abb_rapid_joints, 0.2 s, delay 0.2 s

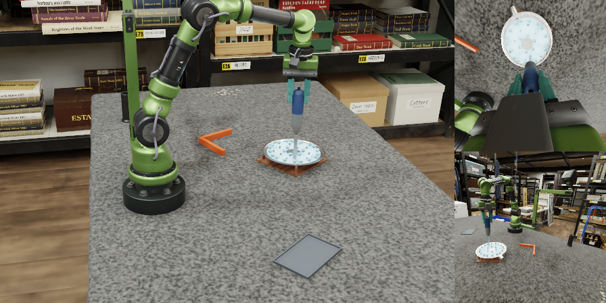R joints -2 20 13 85 -29 88 -80, 432 101 988, 2 3 -100, 94 -34 1, 34. Camera -90 -1337 1534, 19 88 -43, 98 -21 1
MoveAbsJ [-2.1,20.2,13.4,85.0,-28.8,87.8,-80.3], vmax, fine, tool0;
g_MoveTo 33.6;

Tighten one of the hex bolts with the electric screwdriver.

MoveAbsJ [-1.9,20.1,13.5,86.3,-28.1,86.1,-79.8], vmax, fine, tool0;
g_MoveTo 0.0;
